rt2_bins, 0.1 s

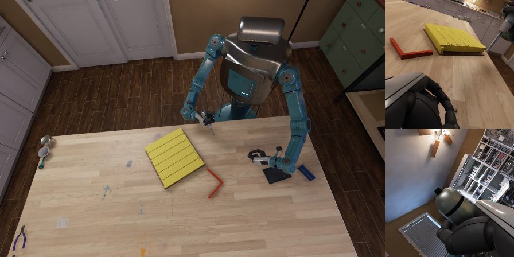R 485 39 269, -68 68 28, 74 64 23, 0, tips 35 64 103, 20 37 68, 6 37 67. L 461 312 78, -53 -63 -57, -84 48 24, 0, tips 17 -41 105, 20 -54 107, 7 -45 63. Base. Camera 955 301 1157, -32 -32 -89, -62 78 -6

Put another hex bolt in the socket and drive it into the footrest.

0 115 130 131 136 125 139 255 128 128 128 128 128 128 127 128 128 123 112 130 112 142 127 255 128 128 128 128 128 128 128 128 128 128 128 128
